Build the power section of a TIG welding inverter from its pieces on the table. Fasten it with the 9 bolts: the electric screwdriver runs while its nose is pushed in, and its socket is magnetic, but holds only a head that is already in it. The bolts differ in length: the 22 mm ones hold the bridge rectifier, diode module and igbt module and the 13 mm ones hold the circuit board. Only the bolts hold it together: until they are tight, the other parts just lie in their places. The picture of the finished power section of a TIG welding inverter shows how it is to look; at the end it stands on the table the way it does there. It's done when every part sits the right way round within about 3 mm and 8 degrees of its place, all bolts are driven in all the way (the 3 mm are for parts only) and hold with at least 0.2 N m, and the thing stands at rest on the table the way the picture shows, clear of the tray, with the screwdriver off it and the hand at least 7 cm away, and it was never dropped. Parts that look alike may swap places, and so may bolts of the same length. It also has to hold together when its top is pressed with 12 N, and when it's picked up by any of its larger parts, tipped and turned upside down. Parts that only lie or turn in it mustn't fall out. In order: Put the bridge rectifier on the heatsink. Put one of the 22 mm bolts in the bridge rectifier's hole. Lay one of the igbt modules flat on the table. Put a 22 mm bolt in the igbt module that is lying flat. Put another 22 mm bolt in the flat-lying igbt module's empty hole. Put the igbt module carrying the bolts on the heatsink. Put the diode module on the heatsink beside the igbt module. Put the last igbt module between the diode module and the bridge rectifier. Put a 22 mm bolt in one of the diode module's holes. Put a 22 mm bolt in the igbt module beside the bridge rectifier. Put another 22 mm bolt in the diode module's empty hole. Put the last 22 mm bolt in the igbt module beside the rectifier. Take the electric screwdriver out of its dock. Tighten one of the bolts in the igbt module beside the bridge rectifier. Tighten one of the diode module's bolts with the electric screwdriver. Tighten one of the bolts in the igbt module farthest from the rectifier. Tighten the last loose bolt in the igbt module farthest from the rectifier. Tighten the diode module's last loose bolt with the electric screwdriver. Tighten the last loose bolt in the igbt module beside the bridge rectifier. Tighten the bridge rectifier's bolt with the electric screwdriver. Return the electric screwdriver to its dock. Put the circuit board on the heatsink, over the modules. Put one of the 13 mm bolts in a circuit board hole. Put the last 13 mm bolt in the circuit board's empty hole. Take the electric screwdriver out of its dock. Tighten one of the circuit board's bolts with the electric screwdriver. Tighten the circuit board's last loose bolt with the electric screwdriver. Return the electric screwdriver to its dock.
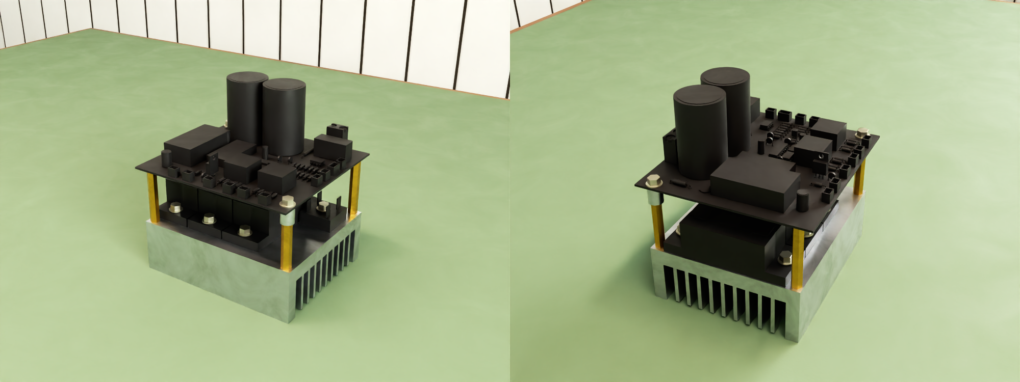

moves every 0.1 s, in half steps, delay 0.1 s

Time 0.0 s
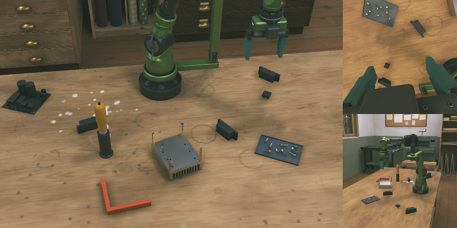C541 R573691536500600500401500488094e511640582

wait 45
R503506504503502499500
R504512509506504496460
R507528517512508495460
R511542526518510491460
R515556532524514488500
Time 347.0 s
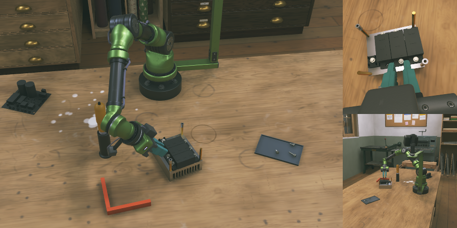C541 R494744486558576529543502410016e466667539

hold
hold
hold
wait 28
R503498499500502500500
R511496501501504503500
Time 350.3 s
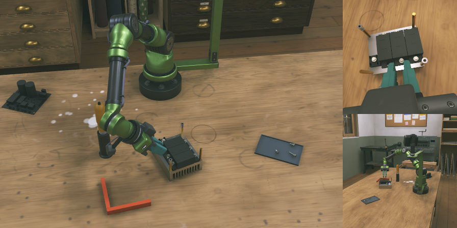C541 R494743486558576529543502410016e466666540

R523494503504506506505
R540490505505510512500
R555486506508514515500
R570482509509520518500
R579484512510524521497
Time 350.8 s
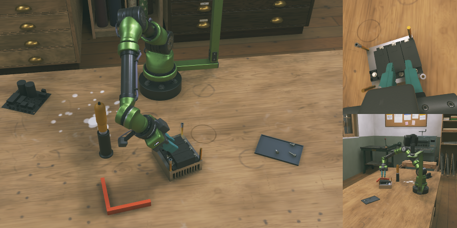C541 R504741487553580528533510406021e472662541

R586488513510524523500
R586492513510524523500
R584496512509524522500
R582500511507526522500
R579502512505526521500
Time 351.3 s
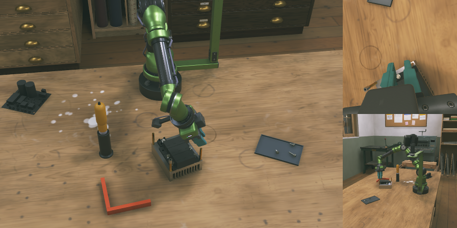C541 R527738491540588524507523403018e487655545

R579506513505526521500
R580508514505526521500
R583508513505526521500
R585508510503528520500
R586508508501528521500
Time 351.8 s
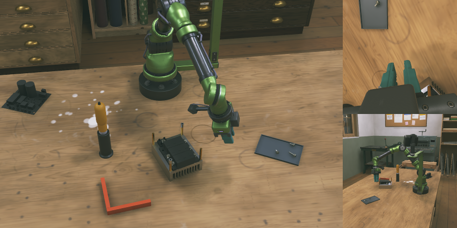C541 R549740494527594520479526406018e502654547

R585510510501528521500
R584510512501528521500
R583514513502528519500
R583516513500528518500
R583518513497528519500
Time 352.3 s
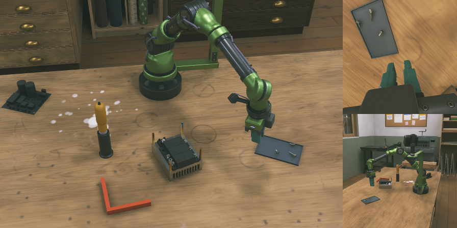C541 R572743497513598516450520415018e519660548

R585522514497528519500
R586528513497530519500
R585532510496530516500
R579536509494526515500
R565538509495522513500
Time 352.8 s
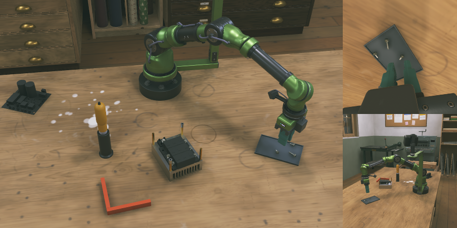C541 R595751501499599511427507432018e539676548

R548540507497516510500
R529538504497510505500
R514530503
R504518500500502500500
hold
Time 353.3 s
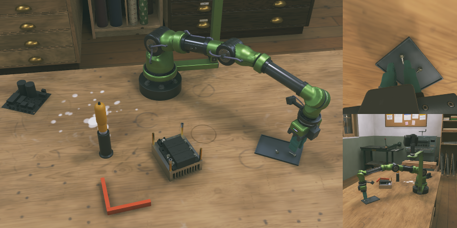C541 R604760503493599509420500440018e549695548

hold
hold
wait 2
R500502500
hold
R500500500
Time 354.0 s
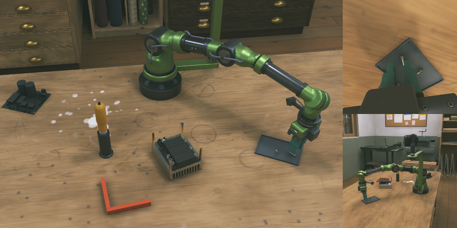C541 R604761502493599509420500440018e549696548

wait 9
R500502500
R499506497
R497512496498500499500
R496518495
R495520497
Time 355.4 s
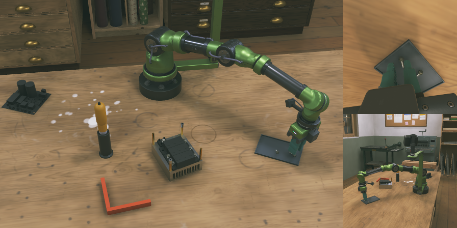C541 R604762502493599509420500440018e549696548

R495522497
R498516499
R501510498
hold
R500502500
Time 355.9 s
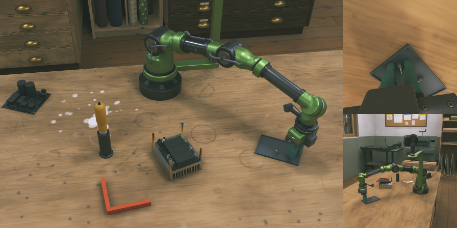C541 R603767501493599509420500440018e549696547

R500500500500498500482
hold
R500500500500500500500
hold
hold
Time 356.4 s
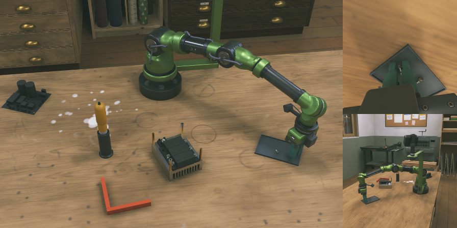C541 R603767501493599509420500440011e549696547

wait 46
R500498500
R500492500
R498486499500498500500
R497482501500494500500
R494482504500486500500
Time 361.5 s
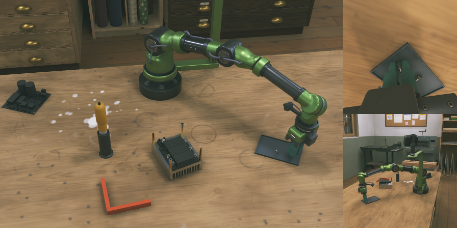C541 R603765501493599508421500439011e549696547

R493484505499478497500
R493490505499472497500
R490494506498470499500
R489498508498468499500
R488498510500466500500
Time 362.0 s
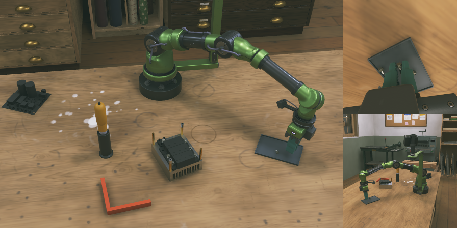C541 R600762503493600506440500420011e547686549

R489498508500464500500
R489498508498466499500
R489500508498466499500
R490500506500466500500
R490500506500466500500
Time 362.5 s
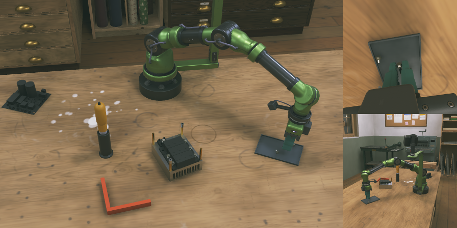C541 R597762505492600503466500406011e545681550

R489498508500466500500
R489498508498466499500
R489498508498466499500
R488500510499466502500
R488500510499466502500
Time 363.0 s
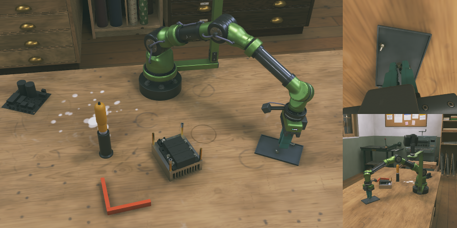C541 R595761507493600500498499400011e542675551

R489500508499466502500
R487498507500466500500
R487500507499466502500
R490500506499466502500
R491500509501466503500e496488507
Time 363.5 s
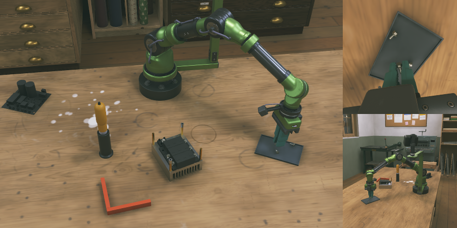C541 R591761509492600496530499405011e539671552

R489498508501466503500
R489500508499468502500
R490504506499474502500
R494510504499480502500
R496514503499486502500
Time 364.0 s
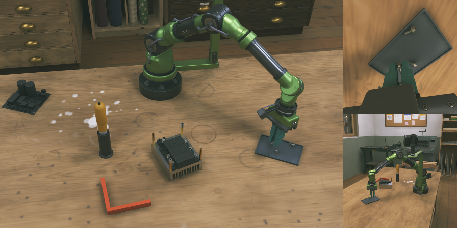C541 R589762511492599494556499417011e537668553

R496518503500492500500
R499520502
R500516500
R500512500
hold
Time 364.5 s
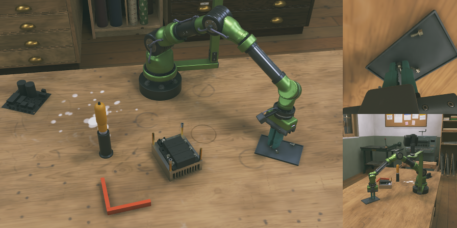C541 R588766511492599493560499420011e537669552

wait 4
R502500501500500500514
R502500501500500500505
R500502500
hold
hold
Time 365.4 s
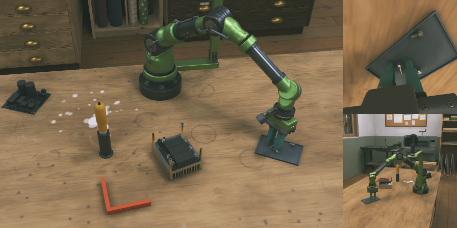C541 R588767511492599493560499420025e537669552

hold
R500498500
R500494500
R500490500
R501482498
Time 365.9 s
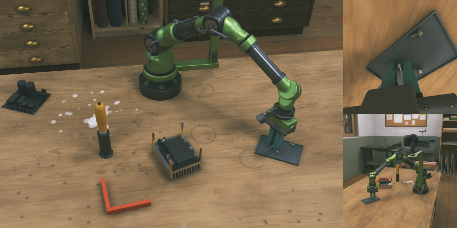C541 R588766511492599493560499420016e537669552

R501476498
R500476500
R500482500
hold
R500498500
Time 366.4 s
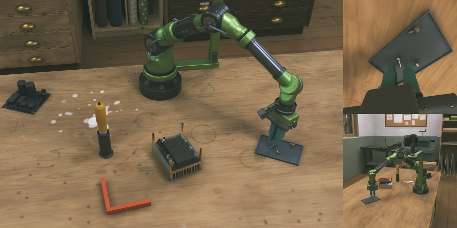C541 R588761511492599493560499420016e536667553

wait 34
R501498503499500502500
R502494505499500502505
R502490505497500505500
R503486508495500511500
R503486508490500515500
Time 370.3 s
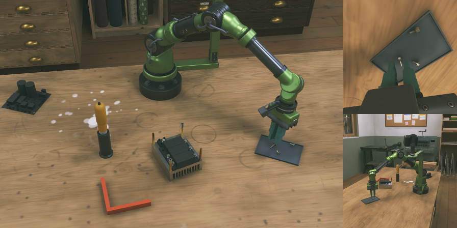C541 R589760512490599492560500420016e537667555

R500486504485500520500
R496490503484500523497
R496494500480500526500
R496494498479500528500
R496492498479500528500
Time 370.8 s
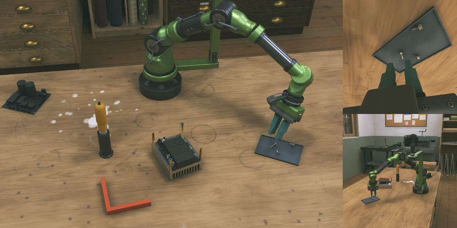C541 R588756513469592477560500420021e546671563

R495492497479500528500e530528516
R495492497479500528500
R496496498481500524500e526534507
R498502499482500522500
R496510498486500518500e520534501
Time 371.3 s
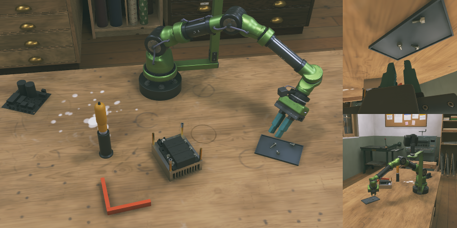C541 R587754513450578462560500420018e553677566

R497516501491500513500
R496518500e506518492
R497516501498500504500
R498510499
R500504500
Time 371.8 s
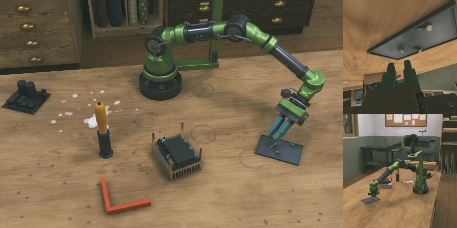C541 R586758512442569456560500420018e556684566

hold
hold
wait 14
R501502498e496502491
R504506497
R506512496500498500500
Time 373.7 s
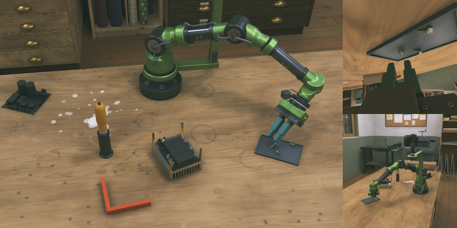C541 R586759512442569456560500420018e556684565

R507516495e502516487
R505518494
R502520496
R503514499
R500510500
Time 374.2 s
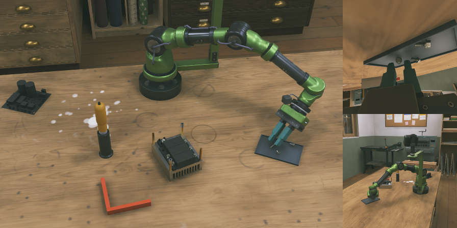C541 R588764511442569456561500421018e556688563

hold
R500502500
R501500498500500500482
hold
hold
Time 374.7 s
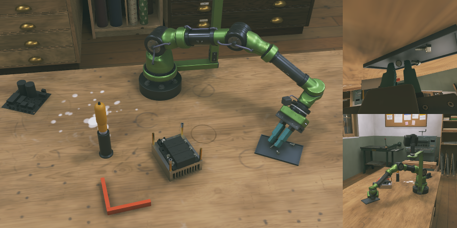C541 R588764511442569456561500421018e557689562

hold
hold
hold
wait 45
R500496500
R502490501
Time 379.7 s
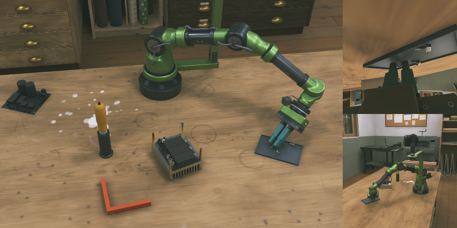C541 R588764511442569456561500421011e557689562

R499476502501500498500
R494456499
R490438493504500497500
R486422488505500494500
R483412485505502491500
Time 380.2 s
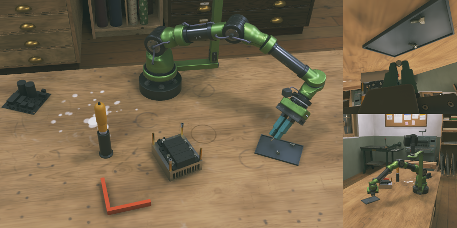C541 R586753510444571457561500421011e554683563

R479406485505502491500
R475404483505502491500
R473404482505502489500
R469406482506500488500
R464406479506500488500
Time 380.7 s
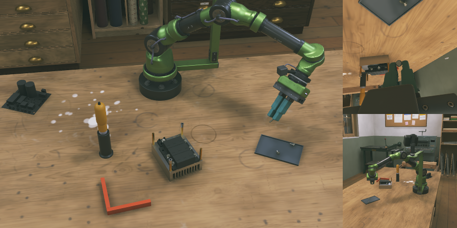C541 R580727506451578461560498420011e543666563

R460406477506502488500
R458410476507502486500
R455414474509502482500
R449416472510502480500
R441424470511502479500
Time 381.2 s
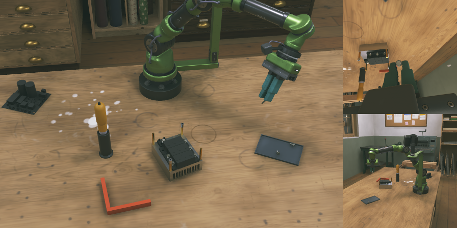C541 R569703499463587468558495419011e529654564

R437434470514504478500
R430444471515504476500
R422456471515504472500
R418468476516504470500
R415476481516504472500
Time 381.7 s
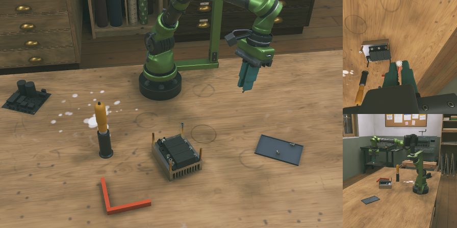C541 R550687491485597482554492416011e514648563

R414484487517504471500
R415492490518504469500
R417504496520504470500
R416518502519504472500
R419532505518504473500
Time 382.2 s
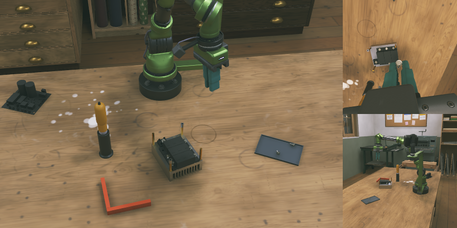C541 R527685488513599499549493413011e499645562

R423548505518502473500
R431564507517502475500
R439576509515504479500
R445584510514502482500
R451590508510502485500
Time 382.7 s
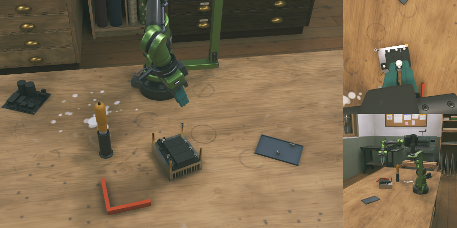C541 R508701490536592513545496411011e489645561

R458594508509502487500
R464598509508502488500
R468600510508502488500
R469600511507502490500
R472598510506500492500
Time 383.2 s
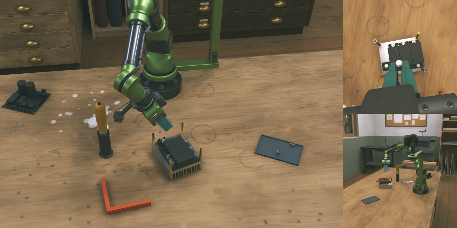C541 R497728493547586520543498410011e482649554

R478592509506500492500
R485580508505500494500e464532470
R490562506
R495540504501502498500
R499522502
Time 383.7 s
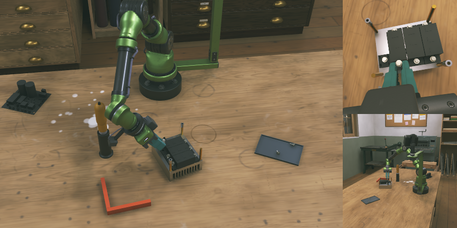C541 R493749495552582524543499410011e474658545

R500512500
hold
hold
hold
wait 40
R498502499502498501500
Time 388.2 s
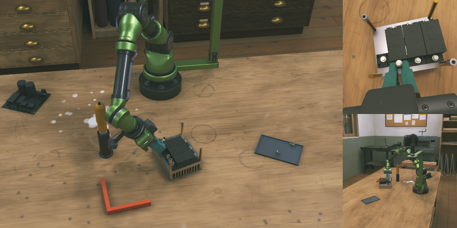C541 R493751495553582524542499409011e473659544

R498506499
R500508500
R500510500
R500510500
R500508500
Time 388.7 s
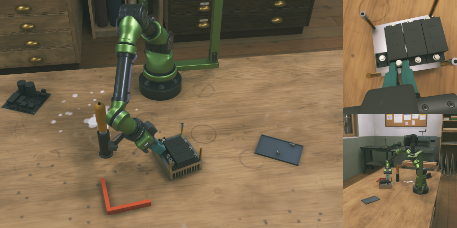C541 R493753495552582525543500410011e473660543

R500508500e491504500
R502506501
hold
R500500500
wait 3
R500500500500500500515
R500500500500500500505
hold
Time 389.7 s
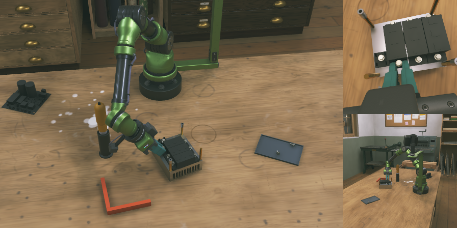C541 R493754495552582525543500410011e472661542

hold
hold
hold
R500498500
R498494499
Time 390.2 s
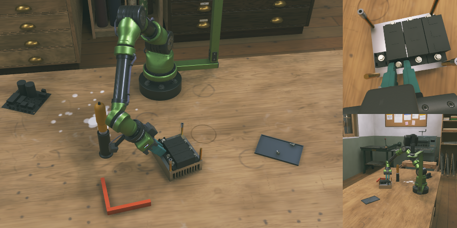C541 R493754495552582525543500410016e472661542

R496488498
R495480497
R495470497
R491464495
R491468495
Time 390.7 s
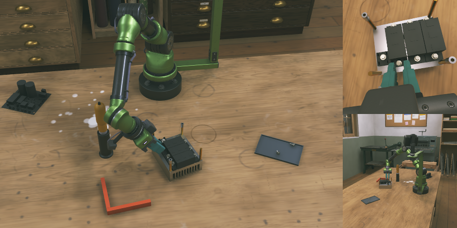C541 R492750494552582525543500410016e472659544

R493476496
R496486498
R498494499
hold
hold
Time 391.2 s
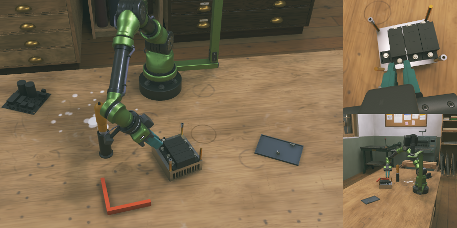C541 R490744494552582525543500410016e472658546

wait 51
R497494501499502502500
R493482501501502503500
R487464503502506505539
R479446505502510510500
R471430508502514514500
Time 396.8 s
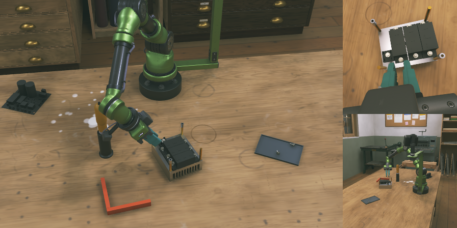C541 R489740494551583524541502409016e472656548

R464416509504516518500
R459414510505520521500
R453420512502524521500
R449428512502524521500
R446436513503526524500
